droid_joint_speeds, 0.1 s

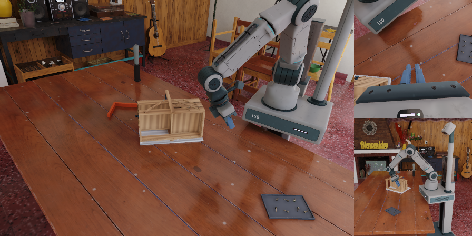R joints -7 36 -35 109 25 74 -4, 428 -99 165, -39 29 -87, 62 79 -1, 11. Torso joints 504. Base. Camera 1234 162 679, -73 -45 -52, -55 83 4

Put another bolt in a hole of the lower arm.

[0.03, 0.49, 0.35, -0.46, 0.24, 0.60, 0.20, 0.90, 0.000, 0.000, 0.000, 0.00]
